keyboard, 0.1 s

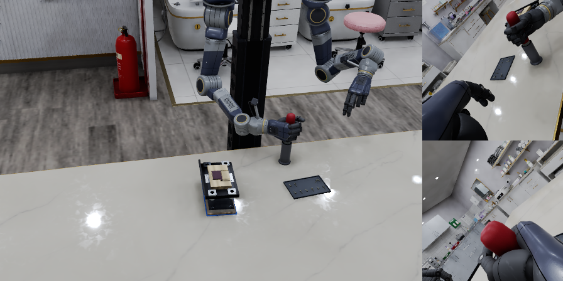R 376 984 1552, 95 -3 32, 31 -14 -94, 0, tips 35 61 104, 19 35 71, 5 36 69, -10 32 63, -22 33 64. L 580 987 1668, -8 98 -15, 48 17 86, 88, tips 15 5 125, 23 -98 125, 6 -98 125, -10 -40 66, -21 -39 59. Base. Camera 1149, 1 57 82, 100 -2 0

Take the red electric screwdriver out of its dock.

R> r2 s1 i1 middle 1 1 -1 ring 0 2 -1
